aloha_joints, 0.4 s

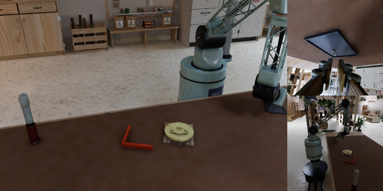R joints 20 47 131 51 61 2, 465 88 43, -28 82 -50, -95 -32 1, 16. Torso joints 8. Base. Camera 1111 -1125 736, -74 45 -49, 52 85 0
[0.341, 0.828, 2.294, 0.886, 1.057, 0.028, 0.09, 0.008, 0.000, 0.000, 0.000]

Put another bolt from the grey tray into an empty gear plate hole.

[0.343, 0.831, 2.297, 0.893, 1.053, 0.021, 0.09, 0.008, 0.000, 0.000, 0.000]
